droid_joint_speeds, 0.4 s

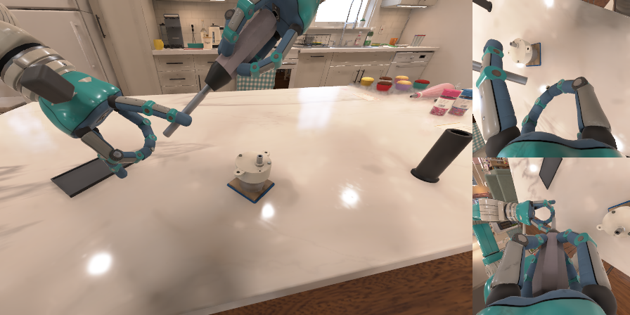R joints 68 45 -53 97 -64 64 3, 434 -27 241, -21 76 -62, -65 -58 -49, 25, tips 0 -17 122, 20 0 122, 0 21 121, -19 0 122. L joints 70 62 -80 117 -81 40 -130, 396 105 117, 0 -63 -78, -99 13 -10, 0, tips 0 5 111, 86 0 116, 0 -4 111, -86 0 116. Torso joints 414. Base. Head -5 35. Camera 165 -7 263, 82 -7 -58, -8 -100 0

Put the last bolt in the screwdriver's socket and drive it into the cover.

[-0.02, -0.07, -0.06, 0.01, -0.08, -0.08, 0.03, 0.92, 0.000, 0.000, 0.000, 0.000, 0.000, 0.000, 0.000, 0.000, 0.000, 0.000, 0.000, 0.000, 0.00, 0.00, 0.00, 0.00, 0.00, 0.00, 0.00, 1.00, 0.000, 0.000, 0.000, 0.000, 0.000, 0.000, 0.000, 0.000, 0.000, 0.000, 0.000, 0.000, 0.000, 0.000, 0.000, 0.000, 0.00, 0.00]
